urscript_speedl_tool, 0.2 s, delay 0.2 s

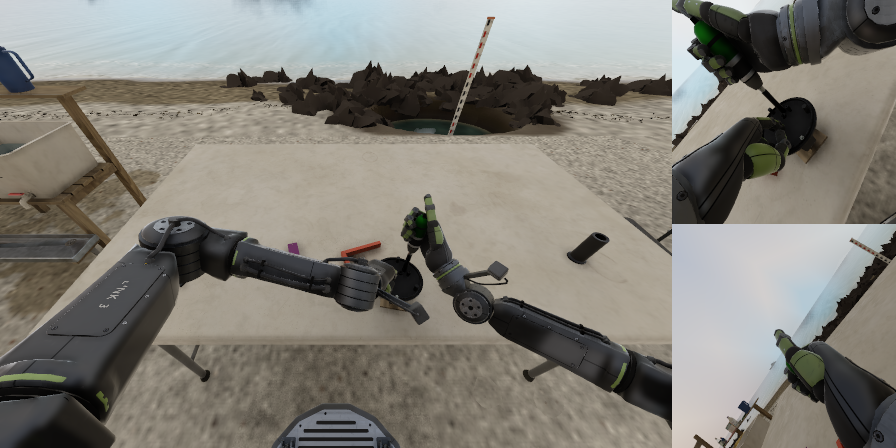R 133 367 377, -92 -23 33, 37 -15 92, 0, tips 66 95 79, 22 47 83, 5 38 73, -11 37 73, -28 43 74. L 103 531 286, 3 100 2, -50 3 -87, 0, tips 33 -78 95, 29 -110 121, 5 -40 64, -9 -38 59, -22 -37 55. Base. Head 0 45. Camera 592, 0 71 71, 100 0 0

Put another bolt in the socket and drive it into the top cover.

speedl(in_tool([-0.002, -0.002, -0.001, 0.00, 0.00, 0.00]), a=5) # right
rq_move(255) # right
set_thumb([0.000, 0.000, 0.000]) # right
set_index([0.000, 0.000, 0.000]) # right
set_middle([0.000, 0.000, 0.000]) # right
set_ring([0.000, 0.000, 0.000]) # right
set_little([0.000, 0.000, 0.000]) # right
speedl(in_tool([0.000, 0.000, 0.000, 0.00, 0.00, 0.00]), a=5) # left
rq_move(255) # left
set_thumb([0.000, 0.000, 0.000]) # left
set_index([0.000, 0.000, 0.000]) # left
set_middle([0.000, 0.000, 0.000]) # left
set_ring([0.000, 0.000, 0.000]) # left
set_little([0.000, 0.000, 0.000]) # left
set_base([0.000, 0.000, 0.00])
set_head([0.00, 0.00])
